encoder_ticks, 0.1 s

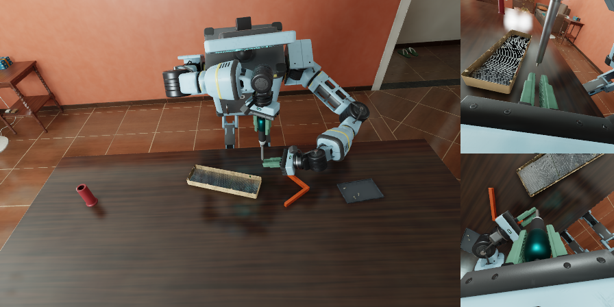R joints 145 4 -89 83 -68 95 114, 468 49 256, 1 0 -100, -55 -83 0, 34. L joints 87 45 -70 96 -42 59 -84, 466 67 71, -26 -92 -28, -96 27 1, 9. Torso joints 327. Base. Camera 1240 -23 887, -72 -5 -69, 0 100 -8
3699,2098,1031,2997,1272,3128,3340,34,3041,2556,1251,3137,1574,2716,1094,9,327,0,0,2048

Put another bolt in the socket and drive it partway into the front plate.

3686,2142,1021,3012,1260,3127,3271,20,3080,2523,1220,3119,1526,2702,1140,10,330,0,0,2048
